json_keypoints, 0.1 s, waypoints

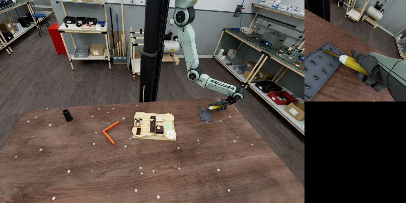R 562 -57 766, 10 -31 -95, -42 85 -32, 0, tips 79 115 95, 28 44 91, 7 39 71, -14 37 61. Base. Camera 327 -1051 1592, -26 69 -68, 90 43 9
{"arm": {"points": [549.3, -20.3, 879.0, 565.8, -65.9, 768.8, 557.5, -48.9, 762.3], "thumb": [79.2, 114.8, 95.0], "index": [27.8, 43.8, 90.6], "middle": [7.1, 39.0, 70.5], "ring": [-14.4, 37.3, 60.6]}, "base": [0.0, 0.0, 0.000]}

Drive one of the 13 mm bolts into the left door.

{"arm": {"points": [555.2, -17.1, 886.2, 571.6, -62.1, 775.7, 563.2, -45.1, 769.4], "thumb": [78.7, 114.0, 95.6], "index": [28.0, 44.1, 88.2], "middle": [6.4, 42.4, 68.5], "ring": [-15.9, 41.8, 58.5]}, "base": [0.5, 0.0, 0.001]}
